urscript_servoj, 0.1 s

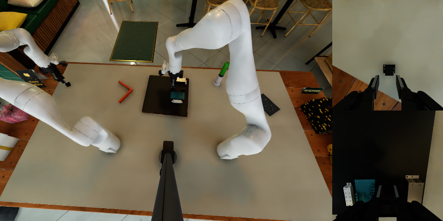R joints 45 44 14 90 -13 48 60, 475 -15 70, 1 0 -100, 100 -6 1, 22. L joints -64 60 -41 68 39 66 79, 479 764 68, 0 0 -100, -84 -55 0, 37. Camera -98 3 805, 45 2 -89, 5 -100 0
servoj([0.7935, 0.7593, 0.2417, 1.5725, -0.2248, 0.8298, 1.0462]) # right
rq_move(189) # right
servoj([-1.1203, 1.0433, -0.7185, 1.1801, 0.6723, 1.1493, 1.3867]) # left
rq_move(144) # left

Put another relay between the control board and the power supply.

servoj([0.7912, 0.7719, 0.2357, 1.5826, -0.2273, 0.8059, 1.0472]) # right
rq_move(255) # right
